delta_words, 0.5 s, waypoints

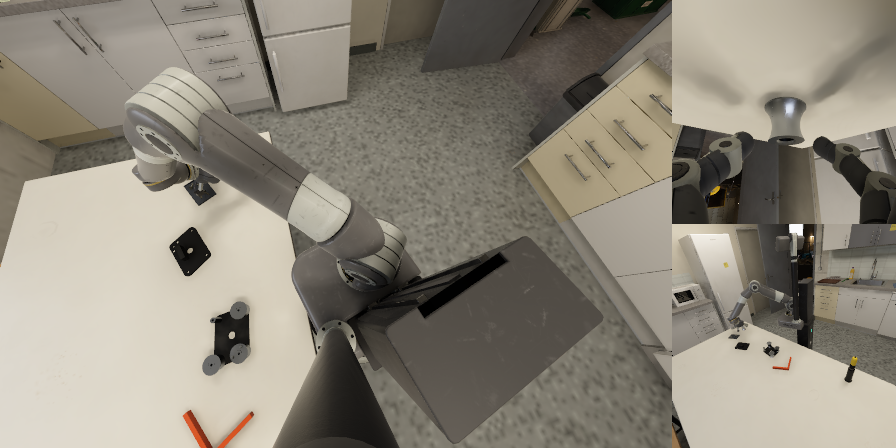R -384 712 526, 38 70 60, -82 -6 58, 61, tips 0 -44 175, 30 125 157, 0 41 178, -30 125 156. Base. Head -30 68. Camera 764, 0 93 37, 100 0 0

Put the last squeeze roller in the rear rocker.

R down 23 away 2 tipaway 0 open 1t500500500i500500500m500500500 B500500500
